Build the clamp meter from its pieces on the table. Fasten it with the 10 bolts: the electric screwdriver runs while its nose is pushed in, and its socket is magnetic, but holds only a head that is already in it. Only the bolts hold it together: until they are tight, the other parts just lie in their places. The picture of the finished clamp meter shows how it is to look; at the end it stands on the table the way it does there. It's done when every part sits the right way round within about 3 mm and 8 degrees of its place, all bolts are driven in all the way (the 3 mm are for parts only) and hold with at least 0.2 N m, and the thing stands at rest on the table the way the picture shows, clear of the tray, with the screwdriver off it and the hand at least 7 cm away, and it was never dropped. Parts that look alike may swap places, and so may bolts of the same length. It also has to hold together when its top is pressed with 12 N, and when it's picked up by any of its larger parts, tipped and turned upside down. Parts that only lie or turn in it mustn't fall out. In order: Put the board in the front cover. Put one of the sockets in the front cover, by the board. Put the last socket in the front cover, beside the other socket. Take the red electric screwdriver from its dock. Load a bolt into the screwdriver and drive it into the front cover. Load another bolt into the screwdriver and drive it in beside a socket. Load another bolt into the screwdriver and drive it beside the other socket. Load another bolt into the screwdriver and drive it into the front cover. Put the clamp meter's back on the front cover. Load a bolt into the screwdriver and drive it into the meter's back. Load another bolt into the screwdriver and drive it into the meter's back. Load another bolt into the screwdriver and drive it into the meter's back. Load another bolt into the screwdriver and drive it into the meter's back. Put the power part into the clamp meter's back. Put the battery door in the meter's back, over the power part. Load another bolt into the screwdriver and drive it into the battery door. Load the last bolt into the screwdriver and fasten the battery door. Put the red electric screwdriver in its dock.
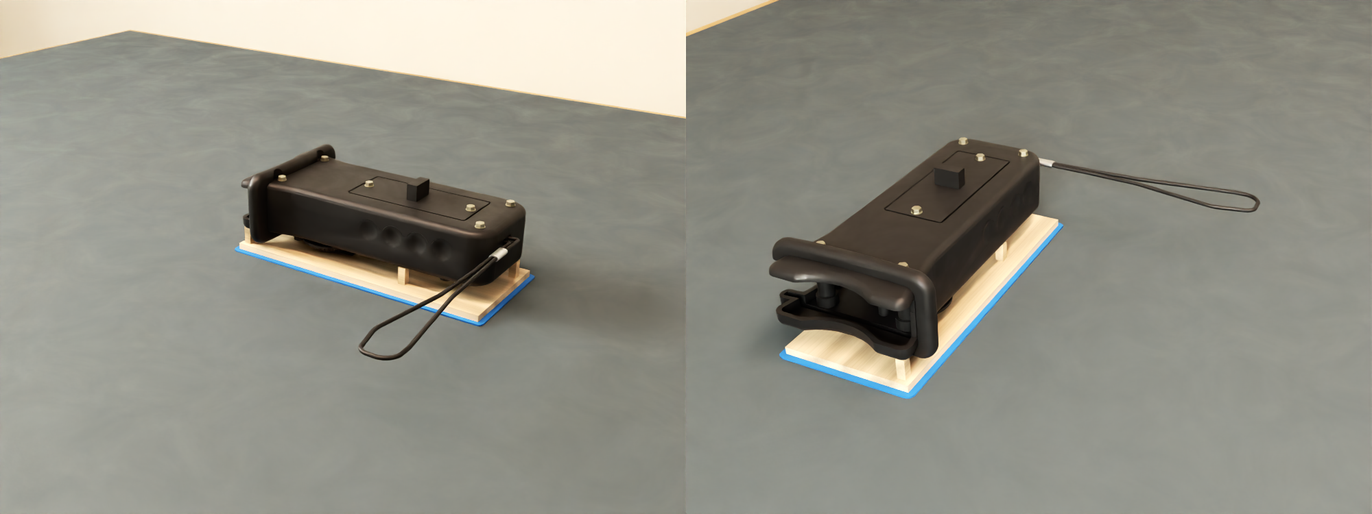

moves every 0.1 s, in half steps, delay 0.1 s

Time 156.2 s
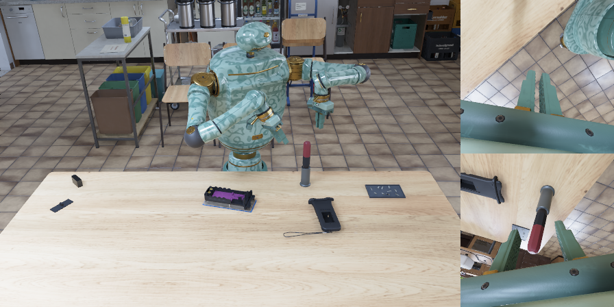C529 R553715660541591492456528585050e470690645 L598716694500600499445501583008e648670748

R580488509499466548500 L601488477
R572490507502470541500 L593490477500500500500
R561492506502474534500 L577490479
R540492503503482522500 L548492484
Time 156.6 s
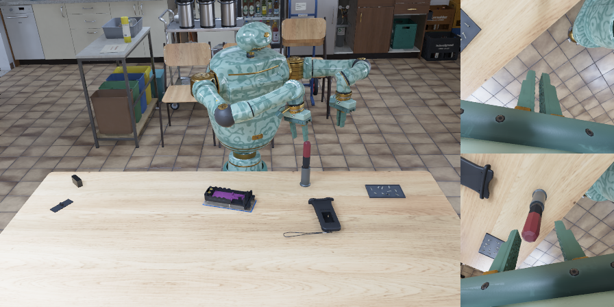C529 R570713661508600498431507572050e498671651 L620713689499600500445500583008e650668755

R520492497502490510500 L524494490
R505496497 L507498496
R502498500500500500500
R500500502500500500500
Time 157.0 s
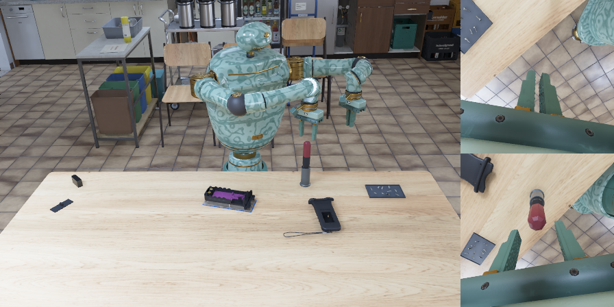C529 R574712661500600500426500567050e503668654 L625713687499600500445500583008e650668755

L500498500
hold
hold
R500498500
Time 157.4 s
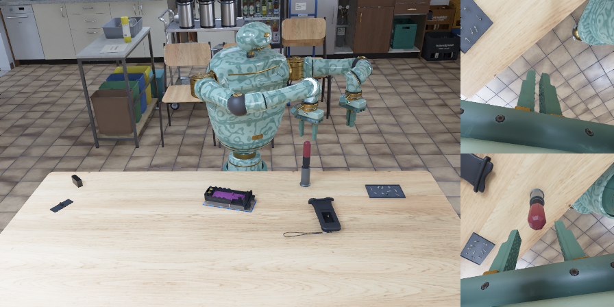C529 R574712661500600500425500567050e503668654 L625713687500600500445500583008e650668755

hold
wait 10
R498502500
R496510499
R496522499
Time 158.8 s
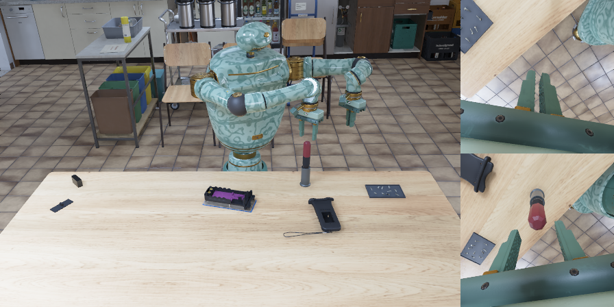C529 R574712661500600500426500567050e502669654 L625713687500600499445500583008e650668755

R496542501
R498560500
R502568500e498552500
R502568500
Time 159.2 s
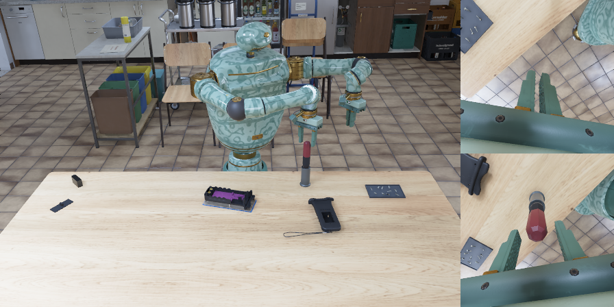C529 R574721661500600500426500567050e502674654 L625713687500600499445500583008e650668755

R502558500
R500544500500500498500
R498528500
R498514500
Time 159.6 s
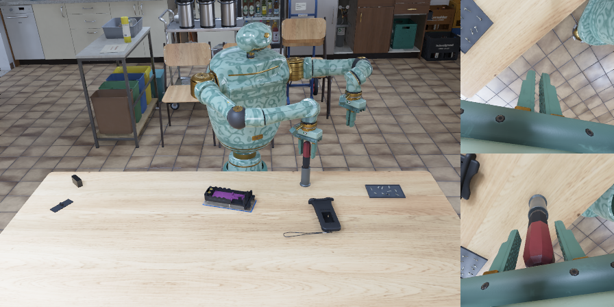C529 R574735660500600500426500567050e501684654 L625712687500600499445500583008e650668755

hold
R500500500
R500498500500500500460
R498498500500500500460
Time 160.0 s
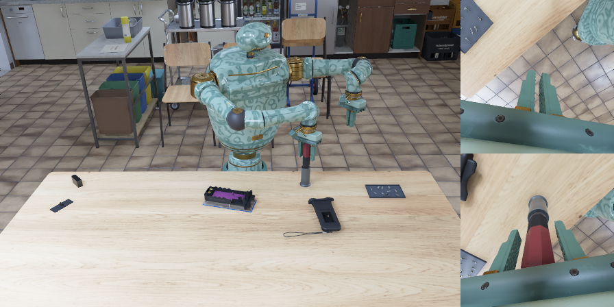C529 R574736660500600500426500567050e501684654 L625713687500600499445500583008e650668755

R500500500500500500469
hold
hold
R501500498498500499500
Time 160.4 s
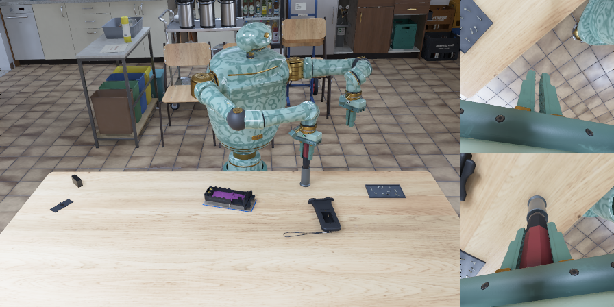C529 R574736661500600501426499567029e501684654 L625712687500600499445500583008e650668755

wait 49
R501496498
R500490498
R500472498
R498450500
R499432502
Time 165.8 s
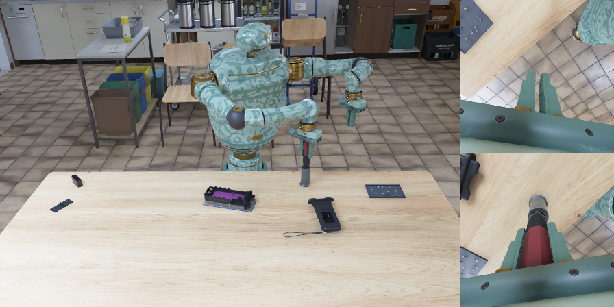C529 R574731660500600500426500567029e501681653 L625713687500600500445500583008e650668755

R501422504
R501420504e507454502
R500418502
R498426500
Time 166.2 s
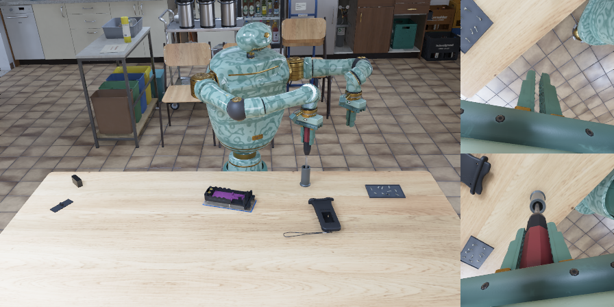C529 R574714661500600500426500567029e502670654 L625713687500600500445500583008e650668755

R498436499
R498452499
R498470500
R499484502
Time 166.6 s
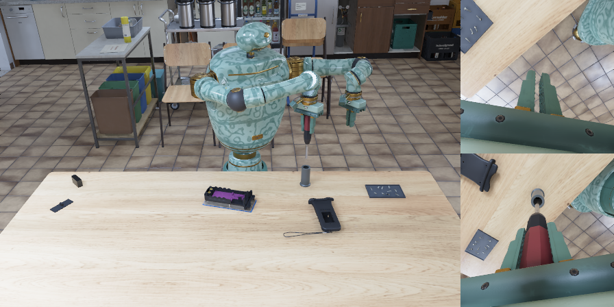C529 R573703660500600500426500567029e502663654 L625713687500600500445500583008e650668755

hold
hold
R500498500
hold
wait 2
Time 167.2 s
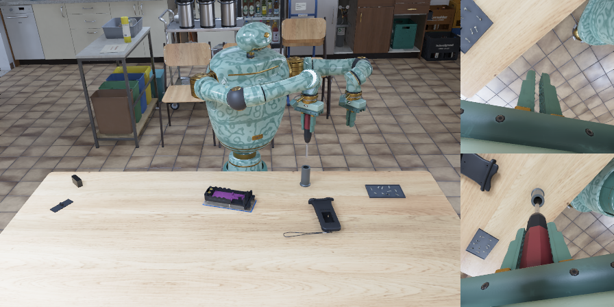C529 R574703660500600500426500567029e502662654 L625713687500600500445500583008e650668755

hold
B501499497
B504497489
B508494479
B512492469
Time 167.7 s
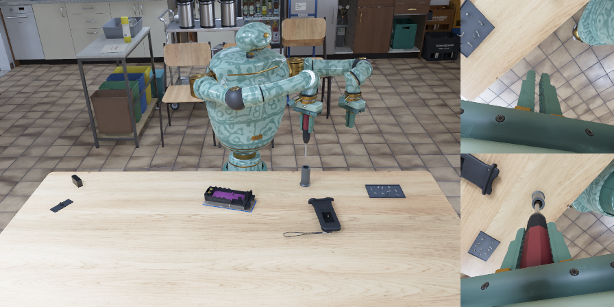C529 R570703656500600499428500569029e498662653 L622713682499600499448500585008e649668748

B515489461
B517487454
B519486450
B521484446
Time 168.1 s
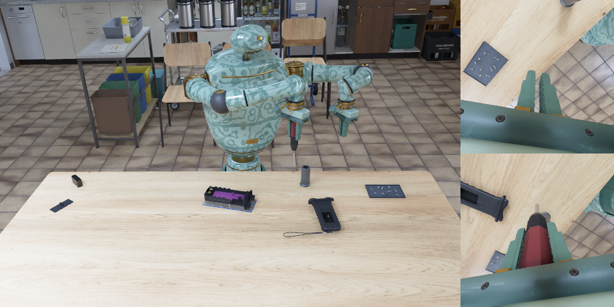C529 R552703640500600500438500578029e481662646 L607713658500600500460500592008e643668720

B521484443
B520484444
B520484446
B519486450
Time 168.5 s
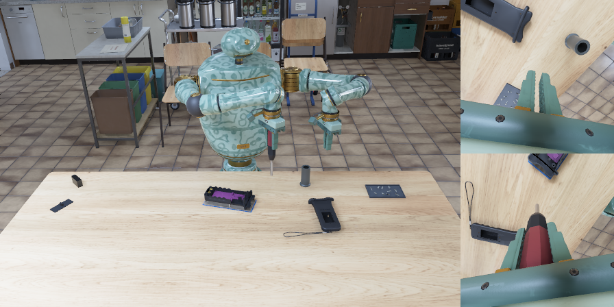C529 R527703623500600500452500588029e457662642 L584713631500600500476500597008e630668686

B517488457
B514489463
B510492472
B507495481
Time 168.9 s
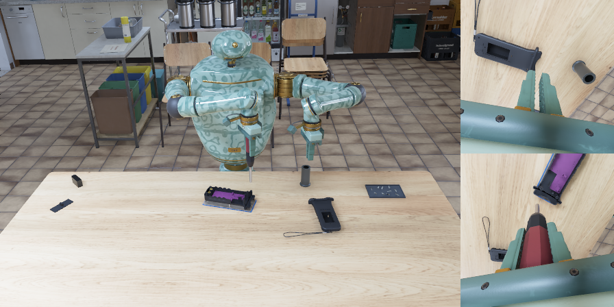C529 R508703614500600500463500593029e442662641 L566713616500600500487500599008e618668666

B504498492
hold
hold
hold
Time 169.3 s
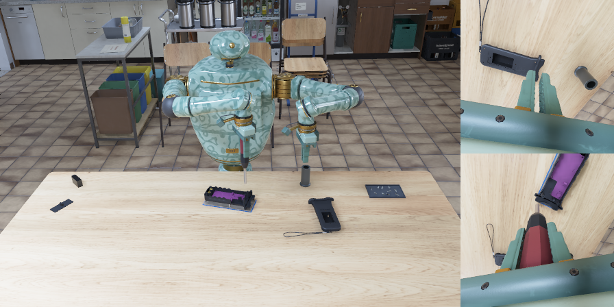C529 R506703614500600500464500593029e440662641 L564713614499600500489500599008e617668663

hold
hold
L500500502
hold
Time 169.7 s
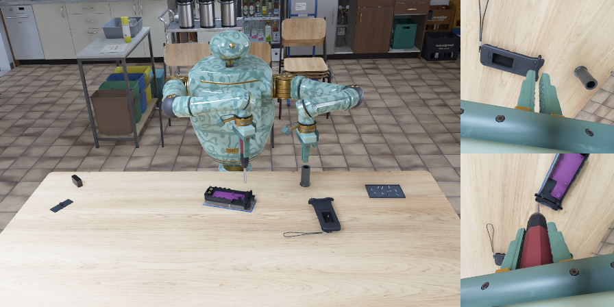C529 R506703614500600500464500593029e440662641 L564713614499600500489500599008e617668663

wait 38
L500498502500500500505
R499496504 L505498503500498500500
R498492509 L512498505500494500500
R496486526 L532502513500488500500
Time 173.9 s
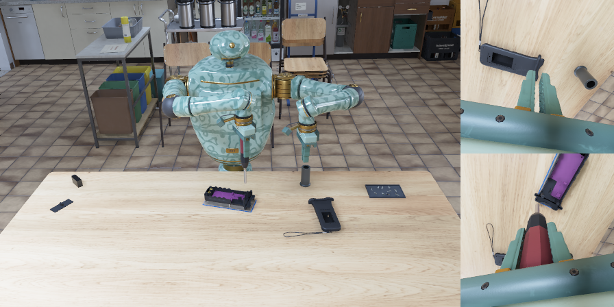C529 R506703614500600500464500593029e440662641 L565713615499600500487500599009e618668664

R495480547500500502500 L555508522500478500497
R493476555 L578512530500468500500
R493476555502500501500 L591512535500462500500
R494480543 L597516534500460500500
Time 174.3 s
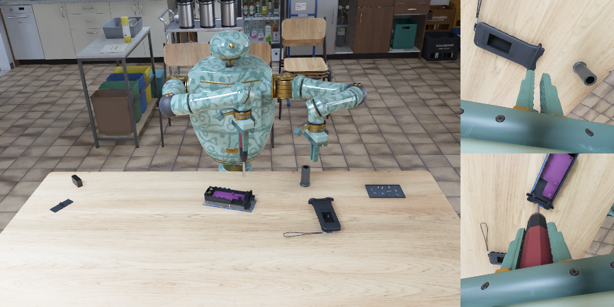C529 R505699624499600500464500593029e436660641 L579715620499600500468500595010e626670677

R498488525 L600520531500460498500
R499494513 L598524531500458498500
L595526534500458500500
L595526534502460500500
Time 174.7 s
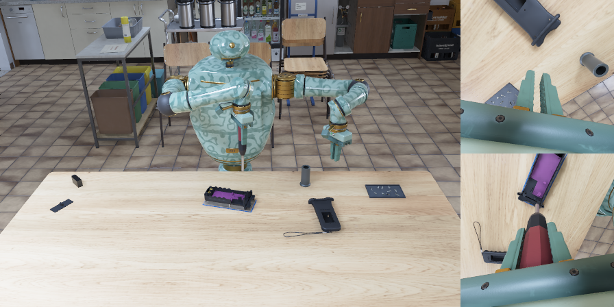C529 R505697628499600501464499593029e435659641 L601720626499600499440500580010e632671694

L596524532501460498500
L594526530500458498500
L591530533500458500500
L591534533500460498500
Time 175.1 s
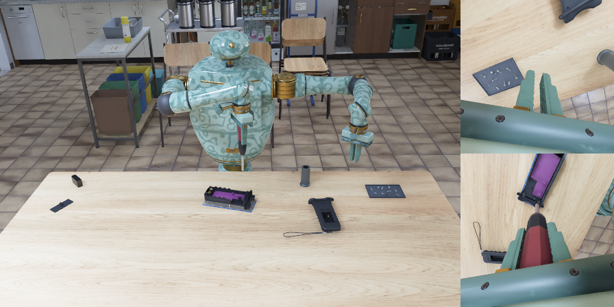C529 R504697628499600501464499593029e435659641 L622726633499600500418500557010e633671706

L592538531500460498500
L592542531500458498500
L587544534500460498500e501508520
L578542530500464498500
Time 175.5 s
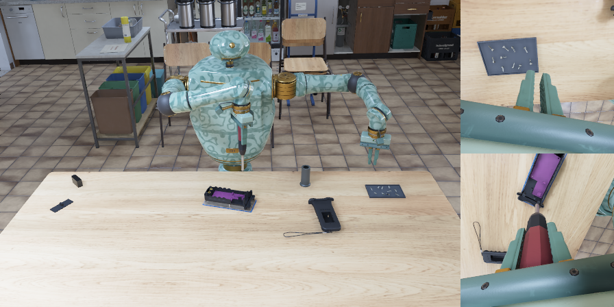C529 R505697628499600501464499593029e435660641 L642735640500600500404500529010e633672712

L565538521500468500500
L547526513500478500500
L524514506500488498500
L509504504
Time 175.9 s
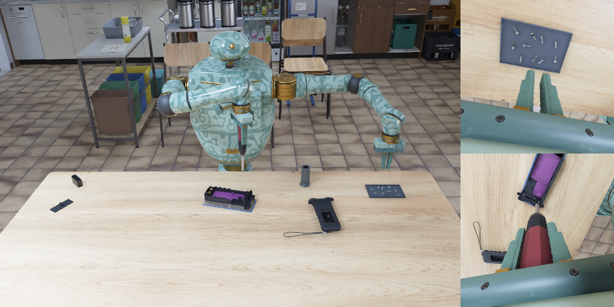C529 R505697628499600501464499593029e436660641 L655743644500600500400500508010e633672711

hold
hold
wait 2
L498500500
hold
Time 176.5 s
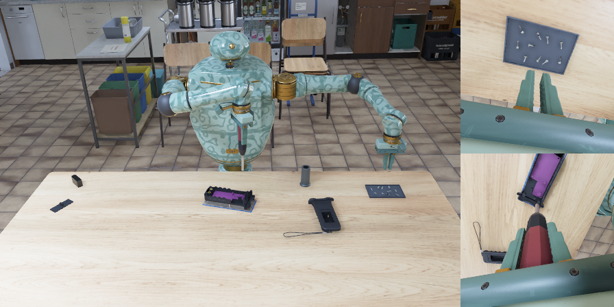C529 R505697628499600501464499593029e436660641 L656743644500600500400500507010e633672711

hold
hold
hold
L500498500
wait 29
L494504499500496500500
L487510499500492500500
L475528492500480500500
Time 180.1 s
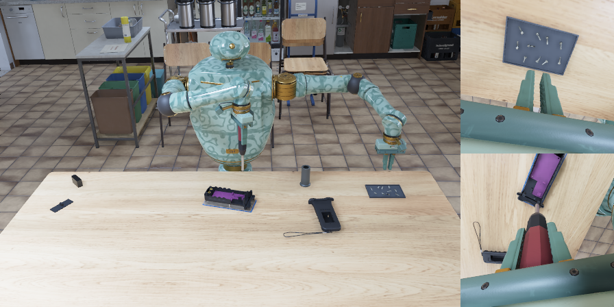C529 R505697628499600501464499593029e436660641 L655744644500600500400500506010e633672711

L464548486498466500500
L458560481498460500500
L458560481500460500500
L468544487500472500500
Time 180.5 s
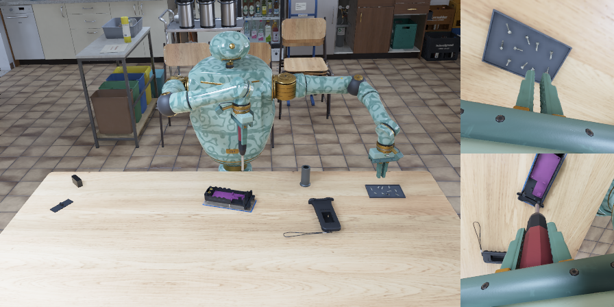C529 R505697628499600501464499593029e436660641 L647755640500600500402500480010e633674706

L482524494500484500500
L494510499
L498502500498498500500
hold
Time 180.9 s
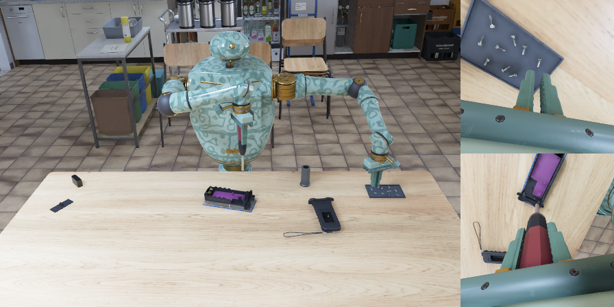C529 R505697628499600501464499593029e436660641 L643760639500600500405500469010e633675704

hold
hold
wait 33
L500502500
L500508500
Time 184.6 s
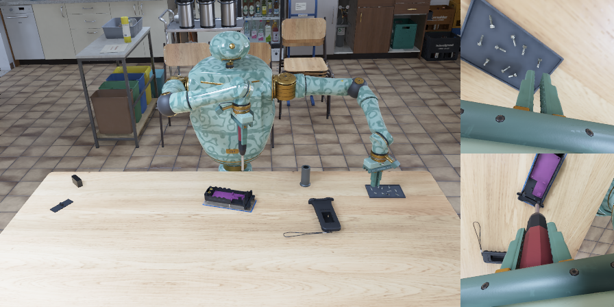C529 R505697628499600501464499593029e436660641 L643761639500600499405500469010e633675704

L500510500
L500508500
L500508500
L500510500
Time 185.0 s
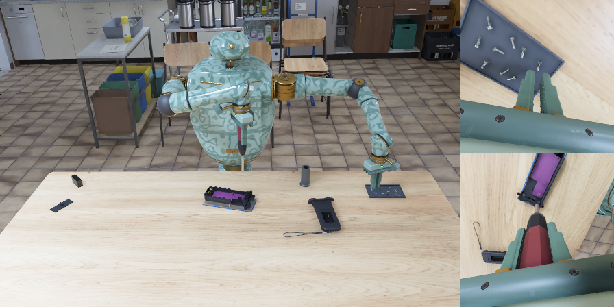C529 R505697628499600501464499593029e436660641 L644763639500600499405500469010e633675703

L500510500500498500500
L500510500
L500510500
L500510500
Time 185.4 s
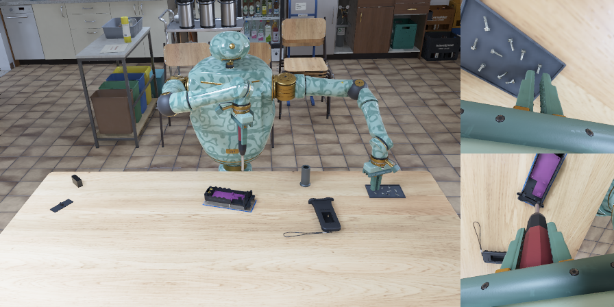C529 R505697628499600501464499593029e436660641 L644765638500600500405500468010e633676701

L500510498
L500510498
L500508500
L498506500
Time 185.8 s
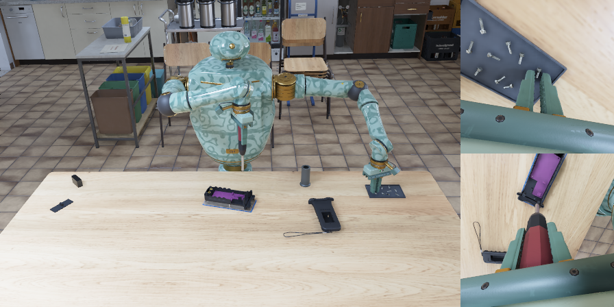C529 R505697628499600501464499593029e436660641 L644768638500600500405500468010e632676700

L498504500
L500504502
L500504502
L499502502
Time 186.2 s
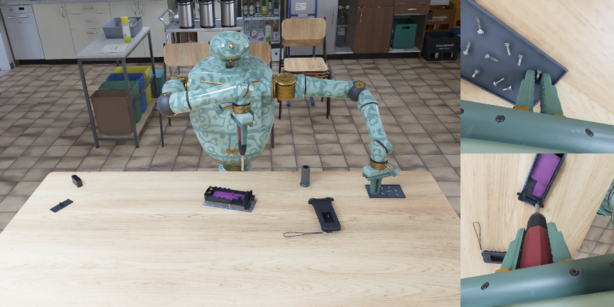C529 R504697628499600501464499593029e436660641 L644769638500600499405500468010e632677699

L500498502
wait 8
L498498500
hold
hold
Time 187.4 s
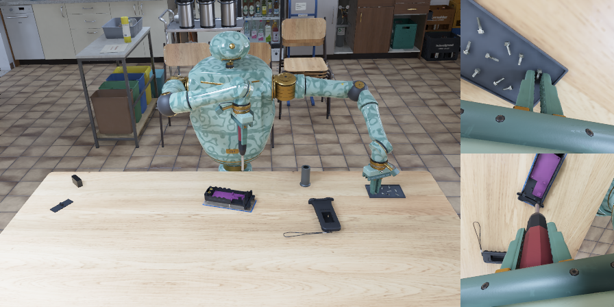C529 R505697628499600501464499593029e436660641 L643769638500600500405500468010e632677699

L500498502500500500490
hold
hold
L498500500
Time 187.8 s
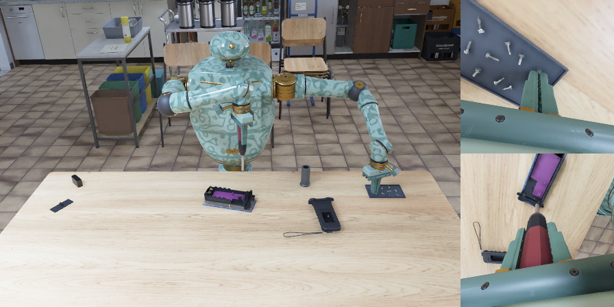C529 R505697628499600501464499593029e436660641 L644769638500600500405500468002e632677699

hold
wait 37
L500496502
L500490502
L496476501500502500500
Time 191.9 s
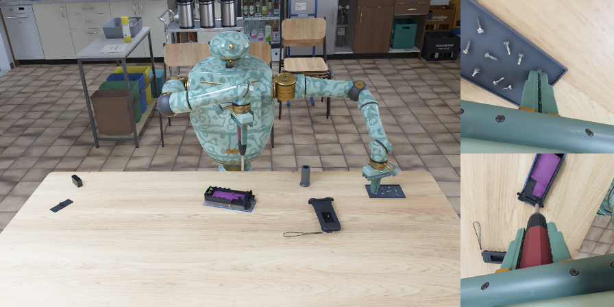C529 R505697628499600501464499593029e436660641 L643768638500600500405500468002e633676700

L487460499501506504500
L464456496499514511500
L438458493497524519500
L413464490493536529500
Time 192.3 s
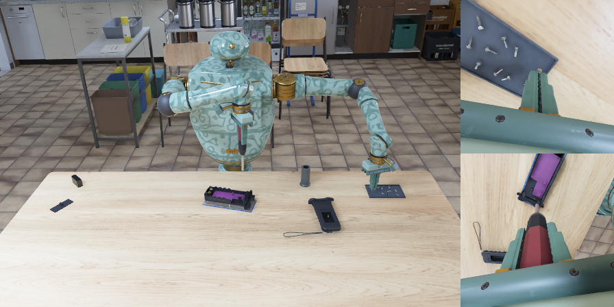C529 R505697628499600501464499593029e436660641 L640761638496600499404496473002e633675703

L395474493488544534500
L387478493484546537500
L384478489482546537500
L384482487479544538500
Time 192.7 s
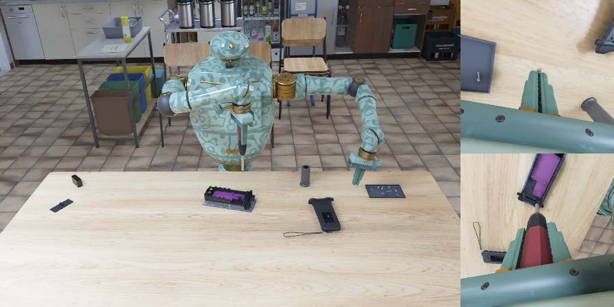C529 R505697628499600501464499593029e436660641 L615754636469595496405470510002e633674704

L379488486474544537500
L378492489470542536500
L376494491468540537500
L378494491465538535500
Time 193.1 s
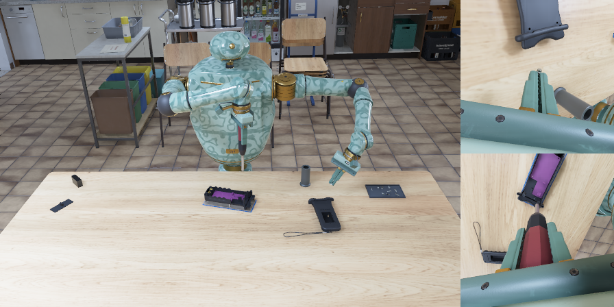C529 R505697628499600501464499593029e436660641 L589752633443582493425452546002e633676700

L382492490463536536500
R504500501500494500500 L386490489461532534500
R510502500500488500500 L386492487457530535500e488520451
R526512498500468500500 L386498487455528534500
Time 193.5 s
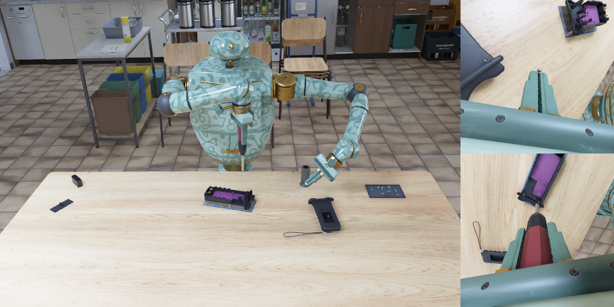C529 R505697628499600501462499593029e436660641 L567751631425565491451453573002e631679694

R542526496500444500500 L388504488455524534500
R555538497500426500500 L387508491453520534500
R559546498500416498500 L389504492450516533500
R549546498500424498500e544522504 L400504494454512530500
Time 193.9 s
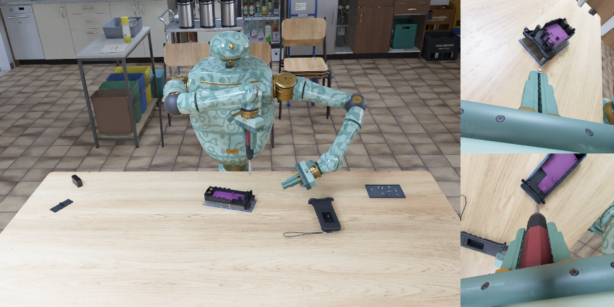C529 R513703627498600501430498571029e444660641 L541751629409540490478472593002e626688682

R534542498500442498500 L413506490459508525500
R520530497500466498500 L438506493471504517500
R508514500498486500500 L466504496484502510500
R503504503 L484504500e488512493
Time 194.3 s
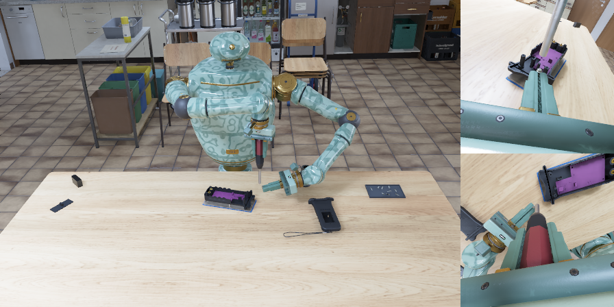C529 R522713626499600500406499534029e452664642 L522752627402518489488499599002e619703676

R501500504500498500500 L496502501499500502500
R500498502 L498500500498500500500
hold
hold
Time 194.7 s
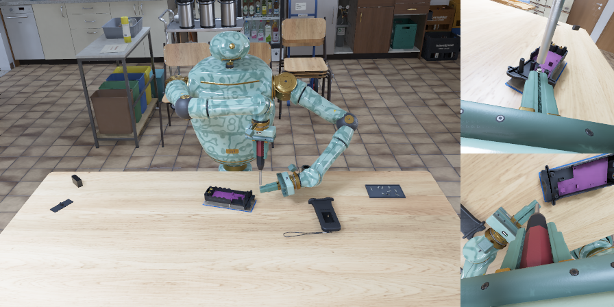C529 R522714626499600500405499532029e452664642 L521753627402516489488501599002e618704675

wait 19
R499498502
R499504502
R499508502
R499510504 L500498502
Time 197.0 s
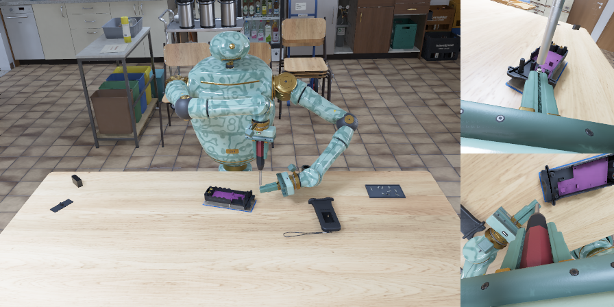C529 R522714627499600500405499532029e452665642 L521753627402516489488501599002e618704675

R499508502500500498500
R500504502
R500502502
hold
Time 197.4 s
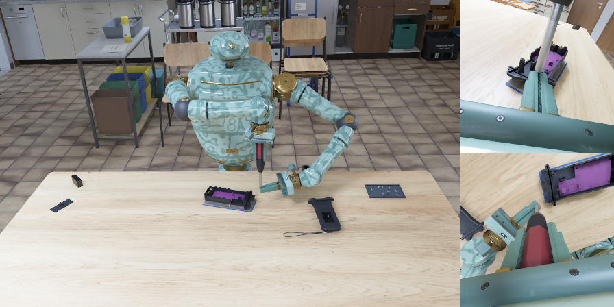C529 R522717627500600500405500532029e451667642 L521753627402516488488501599002e618704676

R499502502
hold
R500504500
R500506500
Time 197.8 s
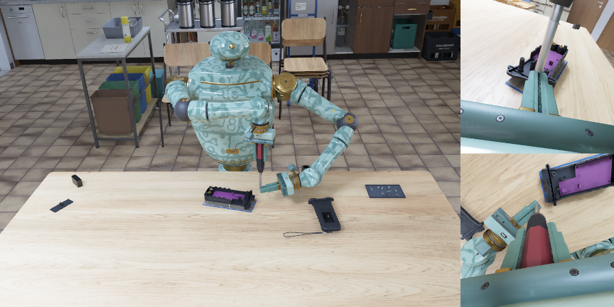C529 R522717627500600500405500532029e451667642 L521753627402517488488501599002e618704675

R500506500
R500506502
R500508502
hold
